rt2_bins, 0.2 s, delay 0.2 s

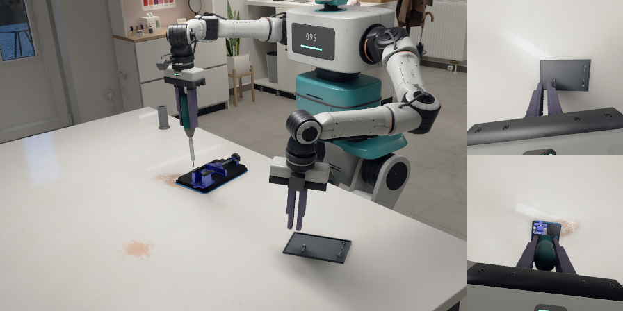R 552 -80 215, 0 0 -100, 26 -97 0, 35. L 520 386 72, -1 -15 -99, -68 72 -10, 9. Base. Camera 1173 1240 703, -46 -80 -38, -85 52 -6

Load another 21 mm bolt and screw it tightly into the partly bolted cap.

0 128 128 128 128 128 128 205 129 132 118 133 127 126 236 128 128 128
